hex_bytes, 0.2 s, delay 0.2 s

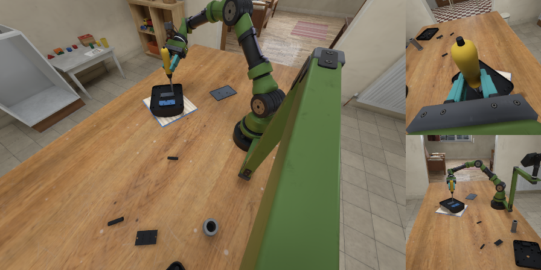R -164 335 644, -40 53 -74, -88 0 47, 33. Camera 537, 0 81 59, 100 0 0

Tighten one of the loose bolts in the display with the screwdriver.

7ED8007FE800800800BF6
